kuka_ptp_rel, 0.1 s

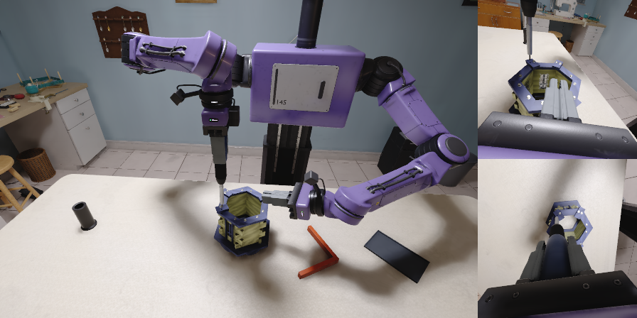R joints 116 56 78 114 71 112 106, 444 -202 330, -1 3 -100, -100 -7 1, 34. L joints 53 34 102 96 -32 -53 109, 407 -81 173, -27 -93 -26, -96 28 0, 4. Torso joints 781. Base. Camera 889 -95 620, -82 -12 -56, -15 99 1

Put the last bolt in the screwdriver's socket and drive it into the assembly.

R: PTP_REL {A1 -0.18, A2 0.19, A3 -0.14, A4 0.08, A5 -0.12, A6 -0.25, A7 -0.01}
R: GRIP(24.6)
L: GRIP(6.9)
